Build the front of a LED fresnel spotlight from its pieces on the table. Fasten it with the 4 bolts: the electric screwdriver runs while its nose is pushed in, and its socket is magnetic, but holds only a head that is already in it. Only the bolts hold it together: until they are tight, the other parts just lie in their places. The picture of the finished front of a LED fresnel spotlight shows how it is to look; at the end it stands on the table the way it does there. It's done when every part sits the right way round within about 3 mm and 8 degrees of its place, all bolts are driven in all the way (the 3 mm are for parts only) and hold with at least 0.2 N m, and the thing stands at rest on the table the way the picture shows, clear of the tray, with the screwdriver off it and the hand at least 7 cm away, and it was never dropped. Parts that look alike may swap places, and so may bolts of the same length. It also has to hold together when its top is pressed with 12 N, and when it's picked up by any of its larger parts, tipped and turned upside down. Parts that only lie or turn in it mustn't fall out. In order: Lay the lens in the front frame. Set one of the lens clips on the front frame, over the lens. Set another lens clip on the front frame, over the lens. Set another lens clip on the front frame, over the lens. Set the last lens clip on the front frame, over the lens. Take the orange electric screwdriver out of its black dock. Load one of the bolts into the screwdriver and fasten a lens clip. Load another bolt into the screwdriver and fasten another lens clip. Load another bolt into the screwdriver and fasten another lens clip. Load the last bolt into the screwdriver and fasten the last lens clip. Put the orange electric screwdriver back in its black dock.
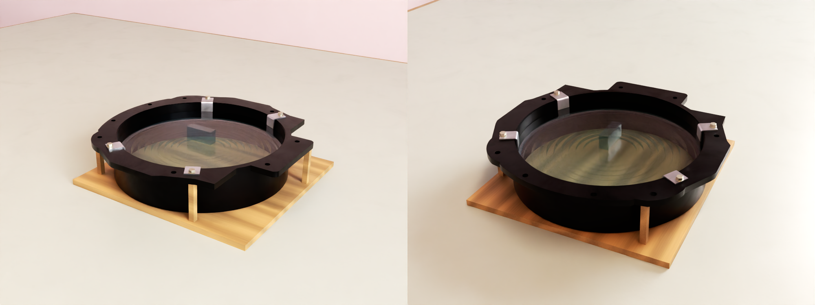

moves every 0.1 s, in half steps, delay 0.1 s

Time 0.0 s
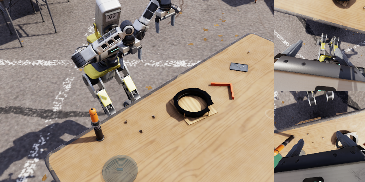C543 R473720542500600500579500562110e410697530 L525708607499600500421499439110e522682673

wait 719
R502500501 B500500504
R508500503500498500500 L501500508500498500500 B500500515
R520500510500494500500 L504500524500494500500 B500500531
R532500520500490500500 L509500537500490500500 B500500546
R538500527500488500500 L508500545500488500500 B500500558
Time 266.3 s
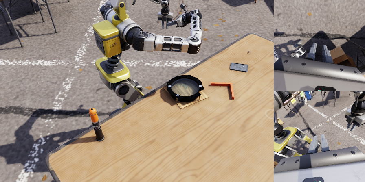C543 R534732665423547544551504586012e562714571 L532776727500600501596500473021e466692735

R509498482500506500500 L524500483500506500500 B500500529
R512498481500506500500 L524500483500506500500 B500500522
R512500481500506500500 L526500482500506500500 B500500515
R513500480500506500500 L528500481500506500500 B500500507
R512500481500506500500 L526500480500506500500 B504500502
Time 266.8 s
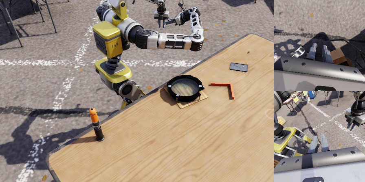C543 R532732669421547540547504588012e566714575 L527776731500600501597500477021e460694733

R509500485500506500500 L521500483502506501500 B512500500
R507502491 L516502492 B524500500
R506502495 L511502496500502500500 B535500500
B545500500
B553500500
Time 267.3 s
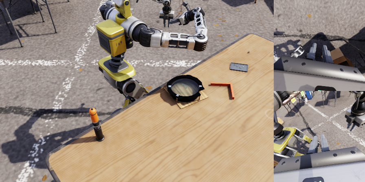C543 R541731671423547543550503586012e573714576 L539776733500600502597501474021e472694736

B559500500
B564500500
B566500501
L499500502 B565500501
R499500502 B563500500
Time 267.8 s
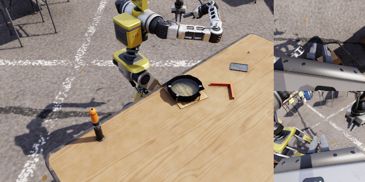C543 R567732690423547543550504586012e599714596 L565776753500600502596501474021e498694756

R498500499 B559500500
B553500500
B546500500
R498498499 B537500500
B526500500
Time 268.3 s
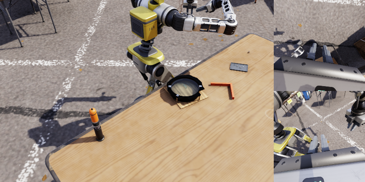C543 R592732709423547543550504587012e624714614 L590776771500600502597501474021e523694774

B515500500
hold
hold
hold
hold
